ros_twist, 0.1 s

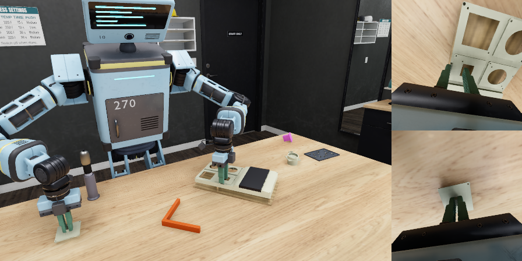R 409 -338 785, 0 0 -100, 8 100 0, 7. L 468 227 822, 0 0 -100, -58 82 0, 29. Base. Camera 1159 -225 1294, -85 42 -31, 46 89 -5

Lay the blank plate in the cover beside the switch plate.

right_twist: {linear: {x: -0.014, y: -0.002, z: 0.176}, angular: {x: 0.00, y: 0.00, z: 0.00}}
right_gripper: {position: 0.000}
left_twist: {linear: {x: 0.000, y: 0.000, z: 0.086}, angular: {x: 0.00, y: 0.00, z: 0.00}}
left_gripper: {position: 0.029}
cmd_vel: {linear: {x: 0.000, y: 0.000}, angular: {z: 0.00}}
